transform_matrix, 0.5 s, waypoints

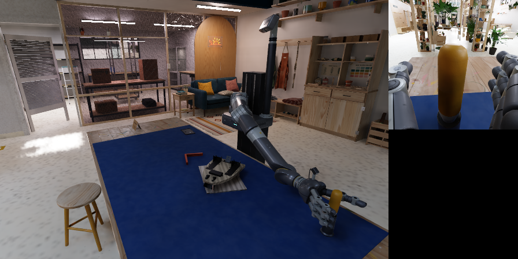R 349 908 145, 12 99 0, 99 -12 -2, 151, tips 0 -89 177, 30 85 179, 0 86 179, -30 85 179. Base. Camera 1134 1188 690, -47 -82 -33, -86 50 -2
matrix: 0.017 0.993 0.115 0.349 -0.006 -0.115 0.993 0.908 1.000 -0.017 0.004 0.145; gripper: 0.151; thumb: 0.000 -0.089 0.177; index: 0.030 0.085 0.179; middle: 0.000 0.086 0.179; ring: -0.030 0.085 0.179
base: 0.000 0.000 0.000

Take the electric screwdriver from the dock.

matrix: 0.000 0.994 0.112 0.340 -0.028 -0.112 0.993 0.869 1.000 -0.003 0.028 0.145; gripper: 0.115; thumb: 0.000 -0.072 0.176; index: 0.030 0.063 0.178; middle: 0.000 0.063 0.178; ring: -0.030 0.063 0.178
